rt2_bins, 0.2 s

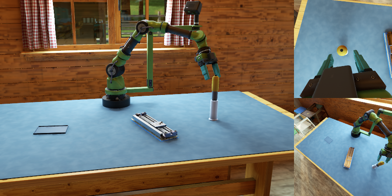R 355 461 228, 47 18 -86, 36 -93 1, 66. Camera 1844 -194 570, -94 20 -28, 20 98 0

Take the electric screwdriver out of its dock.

0 128 128 128 128 128 128 76
